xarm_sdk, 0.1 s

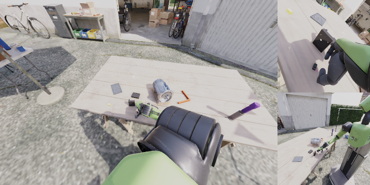R 372 -359 31, 7 -4 -100, 90 -43 8, 17, tips 17 24 107, 17 70 108, 6 43 74, -10 40 66. Base. Head -48 50. Camera 102 -57 754, 43 -48 -77, -74 -67 0
arm.set_servo_cartesian([372.1, -359.0, 31.1, 175.3, 0.5, 64.3])
arm.set_gripper_position(154)
arm.move_thumb(16.8, 24.3, 106.6)
arm.move_index(17.1, 69.9, 107.8)
arm.move_middle(6.5, 43.5, 74.0)
arm.move_ring(-10.4, 40.2, 66.0)
base.move(0.0, 0.0, 0.0)
head.move(-48.0, 49.9)

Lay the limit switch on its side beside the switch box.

arm.set_servo_cartesian([375.9, -351.7, 26.6, 175.6, 0.4, 64.3])
arm.set_gripper_position(155)
arm.move_thumb(16.7, 24.2, 106.6)
arm.move_index(16.5, 69.7, 107.1)
arm.move_middle(6.5, 43.4, 73.6)
arm.move_ring(-10.3, 40.2, 66.1)
base.move(0.1, 0.0, 0.0)
head.move(-47.9, 50.0)
